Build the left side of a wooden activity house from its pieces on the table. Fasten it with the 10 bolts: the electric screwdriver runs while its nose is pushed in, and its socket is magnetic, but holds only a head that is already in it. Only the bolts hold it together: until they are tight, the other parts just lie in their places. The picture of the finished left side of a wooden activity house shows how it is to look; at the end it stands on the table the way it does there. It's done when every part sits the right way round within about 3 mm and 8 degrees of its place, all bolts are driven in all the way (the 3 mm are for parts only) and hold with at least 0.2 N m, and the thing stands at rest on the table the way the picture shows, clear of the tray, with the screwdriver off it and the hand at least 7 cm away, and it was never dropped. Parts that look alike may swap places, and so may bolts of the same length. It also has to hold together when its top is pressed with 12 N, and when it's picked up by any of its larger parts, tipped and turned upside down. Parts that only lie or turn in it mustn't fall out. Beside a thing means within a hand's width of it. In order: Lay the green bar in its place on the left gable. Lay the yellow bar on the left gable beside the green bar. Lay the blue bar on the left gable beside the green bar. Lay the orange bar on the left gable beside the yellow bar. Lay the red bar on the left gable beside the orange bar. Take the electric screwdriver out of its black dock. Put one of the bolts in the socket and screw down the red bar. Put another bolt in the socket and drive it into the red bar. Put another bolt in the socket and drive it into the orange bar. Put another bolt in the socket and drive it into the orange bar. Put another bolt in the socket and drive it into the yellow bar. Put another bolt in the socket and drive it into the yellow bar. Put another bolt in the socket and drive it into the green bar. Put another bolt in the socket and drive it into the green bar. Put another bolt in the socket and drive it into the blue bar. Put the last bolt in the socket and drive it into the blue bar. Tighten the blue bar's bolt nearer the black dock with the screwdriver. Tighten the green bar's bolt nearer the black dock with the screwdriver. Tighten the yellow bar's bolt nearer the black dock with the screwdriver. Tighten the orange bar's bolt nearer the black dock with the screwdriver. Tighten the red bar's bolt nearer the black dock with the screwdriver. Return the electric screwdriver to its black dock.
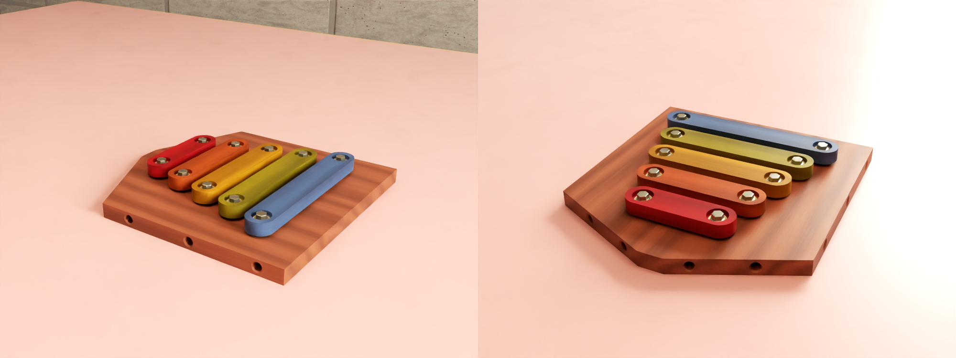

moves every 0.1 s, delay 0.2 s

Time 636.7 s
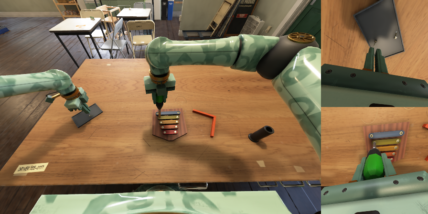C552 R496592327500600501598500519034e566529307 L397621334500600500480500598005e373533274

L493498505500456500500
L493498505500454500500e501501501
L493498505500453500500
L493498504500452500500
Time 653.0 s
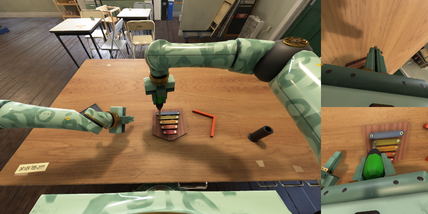C552 R496593328500600501598500519034e565531307 L462619321535578552511442580002e379545280

R501501500 L534496488526533523500
L534496488527532523500e531510520
R501501501 L534496488527531524500e533512519
R500501501 L534495488528530525500e533515517
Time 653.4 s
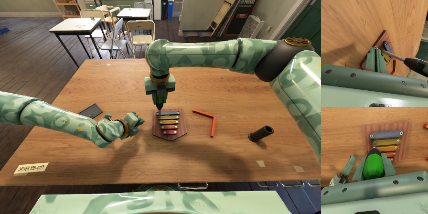C552 R496593327499600501598500519034e566531307 L476617316540569560563432536002e390546290

R499502501 L533496488528529526500e537514516
L533497489528527526500e536515513
R499501499 L532499491526524525500
L529502496522519521500e537508510
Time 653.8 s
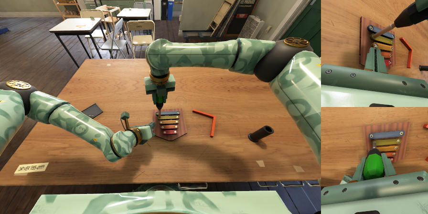C552 R496593328500600501598500519034e566531307 L490616311545559567588457478002e404551297

R500501498 L524508504515513514500e526509505
L518513509508507507500e515511501
L512515512503503503500
R501501499 L508515511
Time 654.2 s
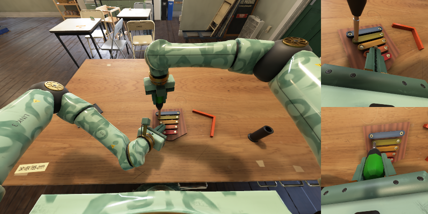C552 R496593327500600501598500519034e565531307 L502617310548551571584496446002e419556301

R502501499 L505512507e502508498
L502510503
R500502500 L500507501e496511495
R499502500 L500505500
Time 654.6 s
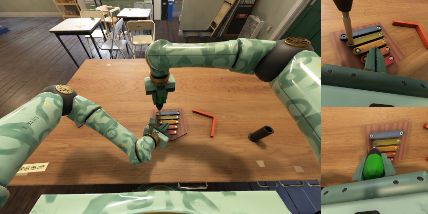C552 R496593327499600502598501519034e566531307 L506623314549550571583500443002e422559301

L500503500
L500503500500500500500
hold
hold
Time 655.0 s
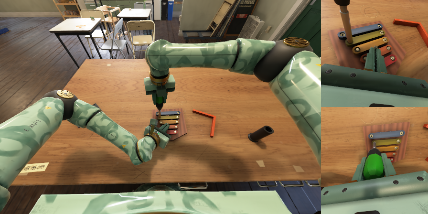C552 R496593328500600501598500519034e566531307 L506625315549550572583500444002e421562300

hold
hold
hold
hold
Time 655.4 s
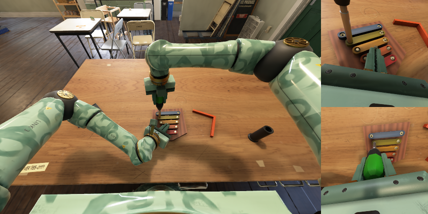C552 R496593328500600501598500519034e566531307 L506625315549549572583500444002e421562300

hold
hold
hold
hold
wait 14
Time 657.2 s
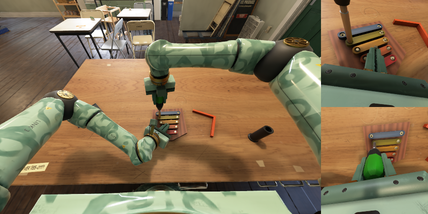C552 R496593328500600501598500519034e566531307 L506625315549549572583500444002e421562300

R500502500
R500503500
R500504500
R500504500
R500505500
hold
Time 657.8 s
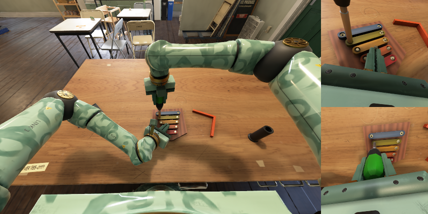C552 R496594328500600501598500519034e566532307 L506625315549549572583500444002e421562300

hold
hold
R500504500
hold
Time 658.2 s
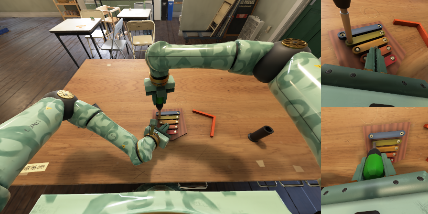C552 R496594328500600501598500519034e565532307 L506625315549549572583500444002e421562300

hold
hold
hold
hold
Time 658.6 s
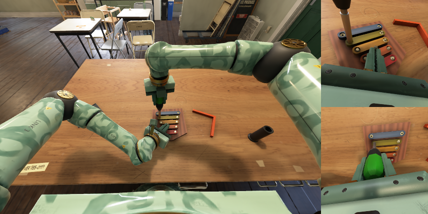C552 R496594328500600501598500519034e565532307 L506625315549549572583500444002e421562300

R500504500
hold
hold
hold
